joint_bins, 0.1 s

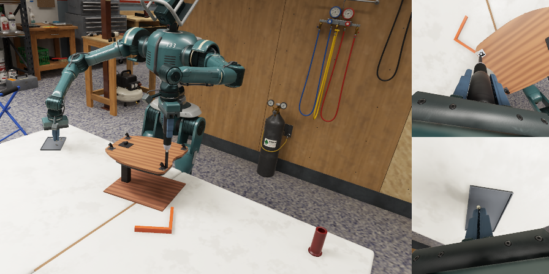R joints 63 43 -92 70 -111 75 -32, 482 -358 53, -10 -22 -97, 91 -42 0, 2. L joints 92 52 -86 74 -91 96 -15, 539 372 332, 0 1 -100, -60 -80 -1, 35. Torso joints 487. Base. Camera 1405 1003 808, -80 -44 -41, -52 85 10

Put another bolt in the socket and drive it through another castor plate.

128 128 128 128 128 128 128 0 128 128 128 128 128 128 128 47 128 128 128 128
